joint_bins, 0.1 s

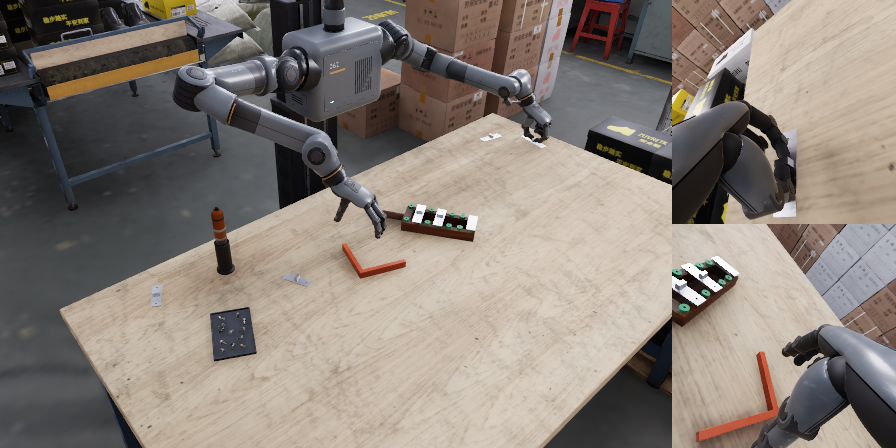R joints 17 101 -34 132 74 -34 21, 495 -288 134, 0 0 -100, 87 50 0, 96, tips 17 -13 122, 29 106 123, 6 107 125, -18 107 121. L joints -25 58 18 100 56 -50 9, 423 621 27, 0 1 -100, -96 -27 0, 0, tips 17 -36 107, 25 -55 109, 6 -44 65, -13 -42 58. Torso joints 602. Base. Camera 1363 -1083 991, -62 51 -59, 64 77 -1

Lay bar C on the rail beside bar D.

128 128 128 128 128 128 128 255 128 128 128 128 128 128 128 128 128 128 128 128 127 128 128 128 128 128 128 0 128 128 128 128 128 128 128 128 128 128 128 128 128 128 128 128
